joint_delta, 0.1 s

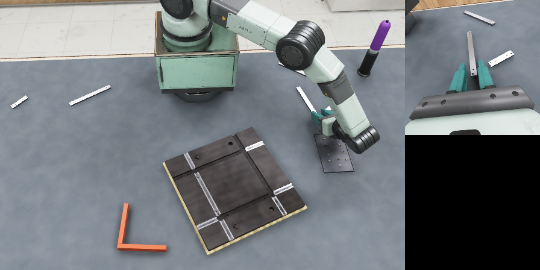R joints -53 86 0 53 30 92 23, 186 402 25, -81 -23 -53, -27 96 0, 26. Camera 1001 -31 1071, -58 3 -81, 5 100 0

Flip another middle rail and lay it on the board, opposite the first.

R500508501492500500500500
